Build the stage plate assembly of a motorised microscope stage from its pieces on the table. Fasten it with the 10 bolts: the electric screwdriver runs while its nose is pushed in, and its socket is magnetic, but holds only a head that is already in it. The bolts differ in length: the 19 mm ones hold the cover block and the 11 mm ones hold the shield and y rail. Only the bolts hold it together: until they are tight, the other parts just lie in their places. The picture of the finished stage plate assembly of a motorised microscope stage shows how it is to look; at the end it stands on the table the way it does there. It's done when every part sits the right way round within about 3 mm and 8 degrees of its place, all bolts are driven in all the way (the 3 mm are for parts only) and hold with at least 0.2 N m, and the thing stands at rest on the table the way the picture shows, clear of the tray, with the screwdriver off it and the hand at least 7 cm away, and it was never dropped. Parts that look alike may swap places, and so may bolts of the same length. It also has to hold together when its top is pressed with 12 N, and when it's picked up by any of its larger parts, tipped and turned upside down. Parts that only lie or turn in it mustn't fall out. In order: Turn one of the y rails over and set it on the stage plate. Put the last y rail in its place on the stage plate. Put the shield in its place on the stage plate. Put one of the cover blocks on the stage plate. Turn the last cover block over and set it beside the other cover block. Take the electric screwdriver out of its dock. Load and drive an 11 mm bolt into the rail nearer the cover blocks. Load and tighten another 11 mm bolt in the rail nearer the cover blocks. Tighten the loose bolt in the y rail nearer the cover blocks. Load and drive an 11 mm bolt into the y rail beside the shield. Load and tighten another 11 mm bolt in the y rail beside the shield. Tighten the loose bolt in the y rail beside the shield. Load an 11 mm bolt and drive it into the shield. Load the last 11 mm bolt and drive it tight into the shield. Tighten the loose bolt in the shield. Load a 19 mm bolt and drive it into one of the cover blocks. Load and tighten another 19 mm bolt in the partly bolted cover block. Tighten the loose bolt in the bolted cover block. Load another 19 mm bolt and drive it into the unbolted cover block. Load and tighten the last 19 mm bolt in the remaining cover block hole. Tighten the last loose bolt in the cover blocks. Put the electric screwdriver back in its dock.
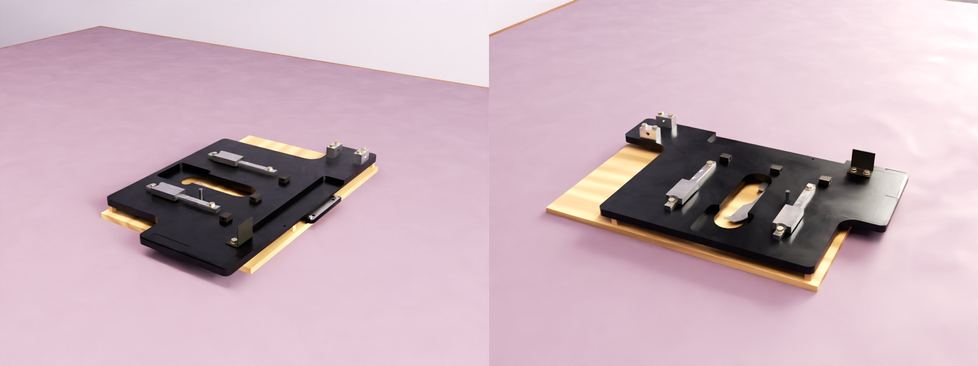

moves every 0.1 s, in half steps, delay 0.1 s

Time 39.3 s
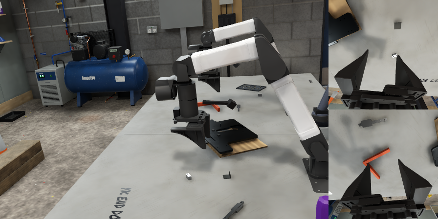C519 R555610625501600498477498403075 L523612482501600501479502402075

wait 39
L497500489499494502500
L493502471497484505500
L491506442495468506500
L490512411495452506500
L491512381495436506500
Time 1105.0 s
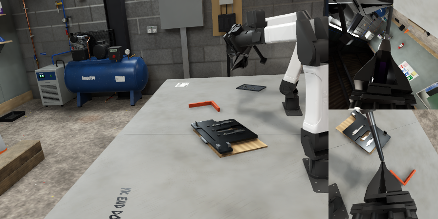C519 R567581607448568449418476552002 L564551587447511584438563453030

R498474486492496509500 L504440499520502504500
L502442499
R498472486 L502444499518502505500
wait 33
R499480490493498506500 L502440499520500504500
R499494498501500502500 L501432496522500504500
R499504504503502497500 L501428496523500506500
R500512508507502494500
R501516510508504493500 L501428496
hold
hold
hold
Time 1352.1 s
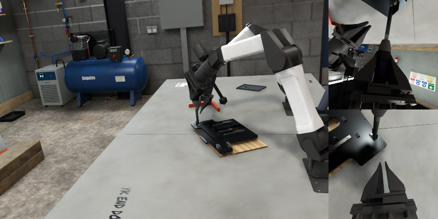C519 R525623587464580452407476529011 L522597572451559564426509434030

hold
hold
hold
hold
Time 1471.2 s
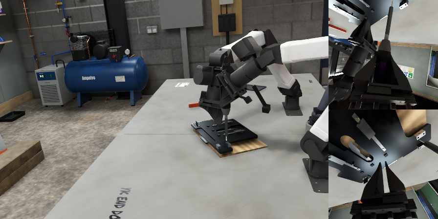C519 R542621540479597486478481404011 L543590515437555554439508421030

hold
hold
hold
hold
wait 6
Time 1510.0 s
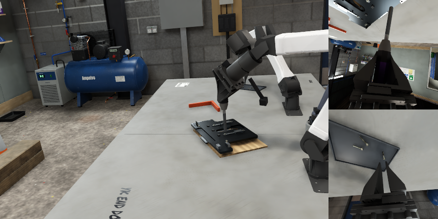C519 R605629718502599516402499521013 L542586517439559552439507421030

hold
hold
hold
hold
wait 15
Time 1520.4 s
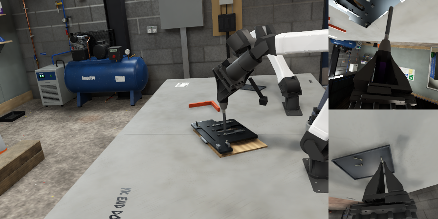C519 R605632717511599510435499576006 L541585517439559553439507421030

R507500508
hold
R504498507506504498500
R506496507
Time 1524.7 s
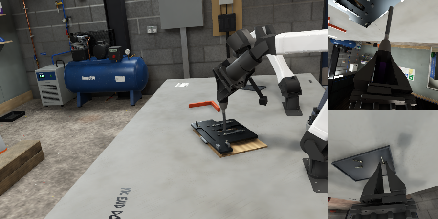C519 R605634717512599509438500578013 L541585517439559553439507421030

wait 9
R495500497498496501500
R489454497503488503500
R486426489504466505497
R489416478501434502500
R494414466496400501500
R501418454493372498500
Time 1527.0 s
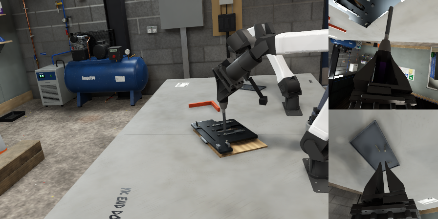C519 R608623708505600506413507451010 L541585517439559553439507421030

R496498520494326502500
R487504527495328506500
R475508535500334506500
R465508538500342508500
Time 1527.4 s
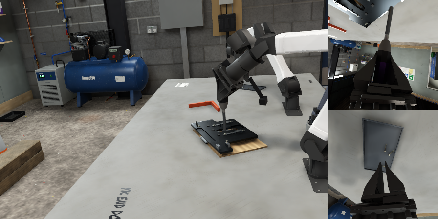C519 R609625708503600501467502406010 L541585517439559553439507421030

R458506535503356510500
R456504534505370511500
R457500530505388511500
R459496525505408511500
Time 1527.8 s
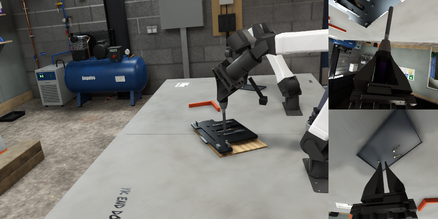C519 R606629711501600499527498404010 L541585517439559553439507421030

R463492522507426510500
R467488516507444508500
R474488510507460508500
R479486506506472507500
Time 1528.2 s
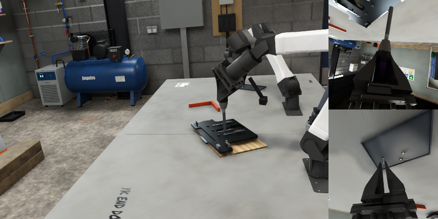C519 R603631714499600498556499417010 L541585517439559553439507421030

hold
hold
hold
hold
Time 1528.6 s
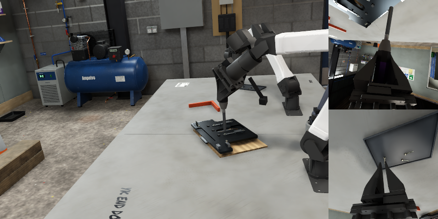C519 R602631714499600498562499421010 L541585517439559553439507421030

hold
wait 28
R495500497502504501500
R505522494499512496500
R506532492496518493500
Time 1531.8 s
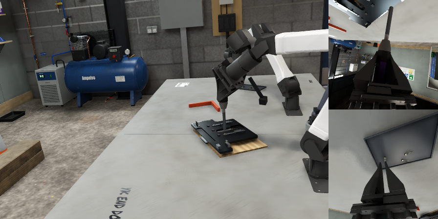C519 R602631714499600498562499422010 L541585517439559553439507421030

R505534490496522493500
R505536488496522493500
R503538491496518493500
R502536493498514494500
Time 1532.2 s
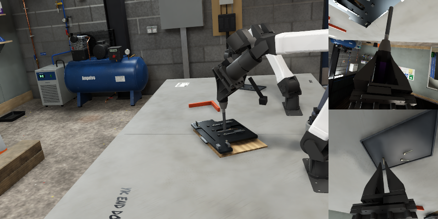C519 R603633713499600497556498417010 L541585517439559553439507421030

R502534493
R502534493
R503534495497504497500
hold
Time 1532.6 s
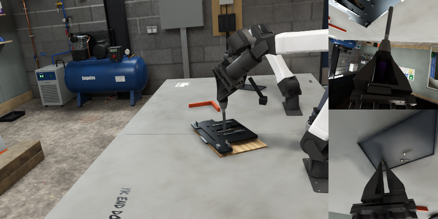C519 R603634713500600497552498415010 L541585517439559553439507421030

R501528498
hold
hold
hold
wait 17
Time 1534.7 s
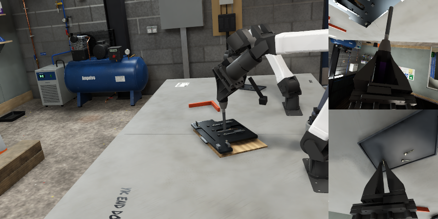C519 R603635713499600498552499415010 L541585517439559553439507421030

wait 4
R501508496499506498500
R498484501505512503500
R497474503507512502500
hold
R495474506507508502500
R495474506
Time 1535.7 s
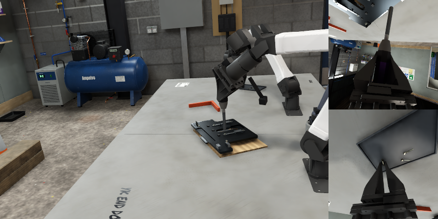C519 R603634713499600498549499413010 L541585517439559553439507421030

hold
hold
hold
hold
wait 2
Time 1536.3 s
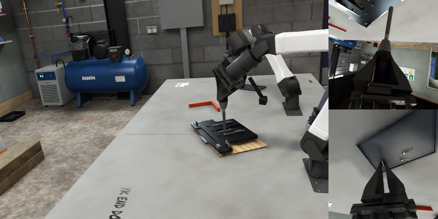C519 R603634713499600498548499412010 L541585517439559553439507421030

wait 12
R495476506
R497496505502502501500
R501520502496500499500
R502528499493500498500
R501532498493500498497
hold
R499530498493500498497
hold
hold
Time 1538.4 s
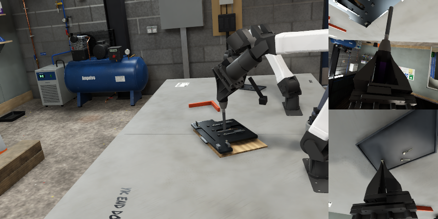C519 R603635713499600498548499412002 L541585517439559553439507421030

hold
hold
R499528496493500498505
hold
hold
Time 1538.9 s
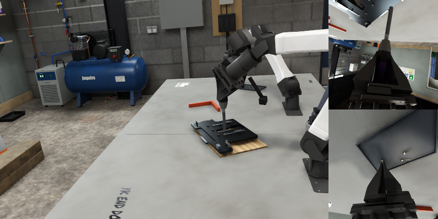C519 R603635713499600498548498412002 L541584517439559553439507421030

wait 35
R499514498496500499500 L486460517510502512500
R497466503502500501500 L481440535519500515500
R491422498506504507500 L476418559529498519500
R475394478505518511500 L477398589539496519500
R458382450503538518500 L479378617553496522500
R440392412499562523500 L481358637563496523500
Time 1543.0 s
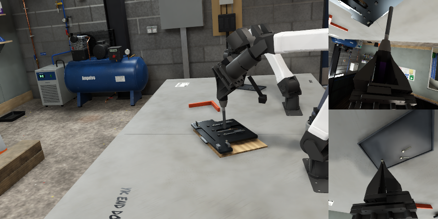C519 R603631713499600498546499411002 L542583522440557555438510422030

R425410376490580528500 L487348644568496519500
R420432353481592529500 L492342647574498515500
R426452337471598528500 L499338649575498513500
R428460338464602526500 L513334647578500510500
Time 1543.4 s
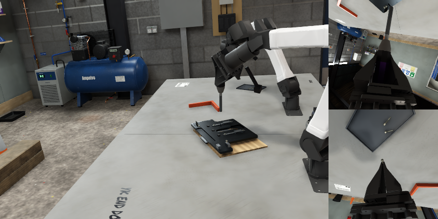C519 R593618700487599500519502402002 L543573539440544566437523426030

R426456345461604524500 L527332644579500505500
R425448349459604523500 L538330639580502501500
R425440347456602522500 L544326633581504499500
R427438340451602519500 L548326624582504496500
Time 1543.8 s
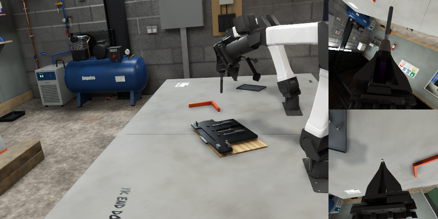C519 R585614680477597492479487403002 L549562557443530576435541436030

R429436335448600516500 L551328612581504492500
R433432334443598513500 L553336601577506491500
R436430337440598510500 L552354589570504489500
R442426342435598507500 L543398579558502491500
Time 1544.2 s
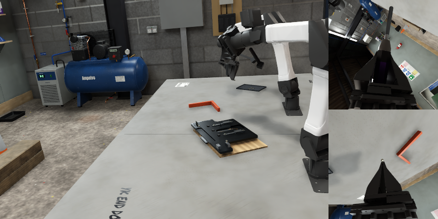C519 R577607658467593483444466424002 L558552572448516584436558449030

R446422347430598502500 L532438570546500492500
R451416350424596498500 L520462559
R454414353420594493500 L508470548
R460414360415590488500 L502470535
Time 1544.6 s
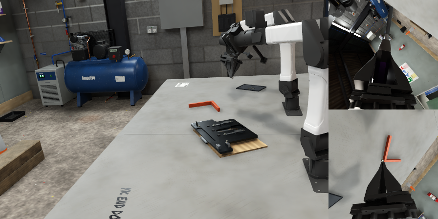C519 R571598638458587474422450463002 L564550581451509587438566458030

R468420366414586484500 L499466525
R476428380415580480500 L497460518
R483436394418572479500
R486446412427562478500
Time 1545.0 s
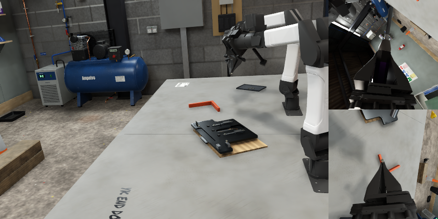C519 R568589620452579462413451509002 L564552584450508586438567458030

R489456428435552480500
R491464442444542481500
R492470454454534485500
R494476466466526490500
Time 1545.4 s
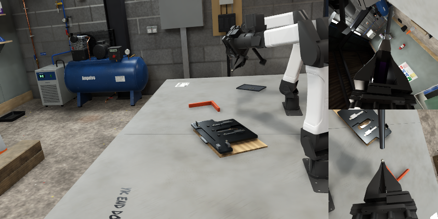C519 R568584610450572453415466540002 L564551584450507586438567459030

R494480475473518494500
R495486483482512497500
hold
hold
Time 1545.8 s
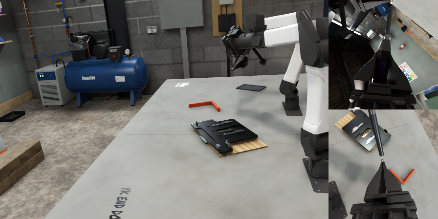C519 R567582608449570450417475550002 L564551584450507586438567459030

hold
hold
hold
hold
hold
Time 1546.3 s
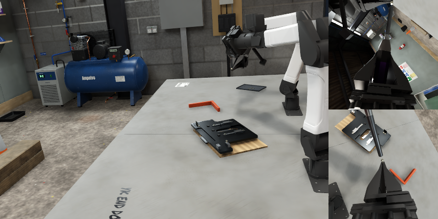C519 R567582608449570450418477552002 L564552584450507586438567459030

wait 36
R498492488495498504500
R498490486492498502500
R497488484
R497488482490498503500
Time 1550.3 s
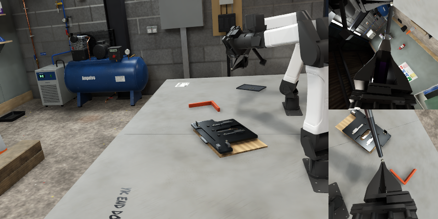C519 R567582607449569449418477552002 L564552584450507586438567458030

R495488485
hold
hold
R498492492494500502500
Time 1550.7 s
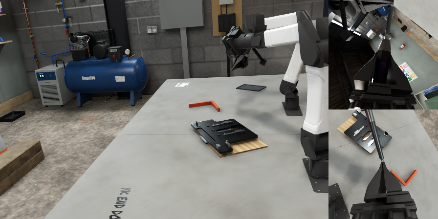C519 R567581606449569448417478552002 L564552584450507586438567458030

R498492492
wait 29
R498494494
R499498496500500500500
R500502500502500499500
R500502500503500497500
hold
hold
hold
hold
hold
hold
hold
hold
hold
hold
hold
hold
hold
hold
hold
hold
hold
hold
hold
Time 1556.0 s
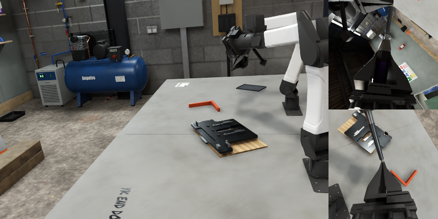C519 R567581606449569448417479552002 L564552585450507586438567458030

hold
hold
hold
hold
hold
hold
hold
hold
hold
hold
hold
R500500500502500499500 L500452506
R499494496499500502500 L501440502522500504500
R500488494495498506500 L503430497525500505500
R502484491 L503426497
R501480489494496508500
R500478487 L504432499523500506500
R500478487494496508500 L504436499522502504500
R500478487494496508500 L506440500520502504500
L506442500
R500478487 L506444500
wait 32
R500478487492496509500 L506444500518502503500
R499470482489494512500 L510460505513504502500
R499460475486492515500 L517484509506508500500
R502426458470486526500 L535544512489516493500
R507392439457480538500 L555606515471524486500
R503412453466484531500 L541566513480518489500
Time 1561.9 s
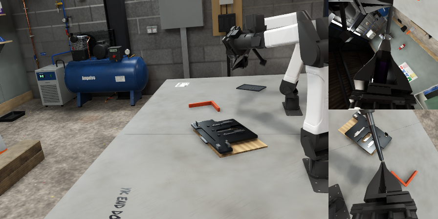C519 R567581606449568447417479552002 L564552585450507587438567459030

R496454478482492518500 L515490508501508498500
R495476491491496511500 L506458505511504501500
R494490500497500505490 L502444501516502504500
R496492499 L504442501518502503500
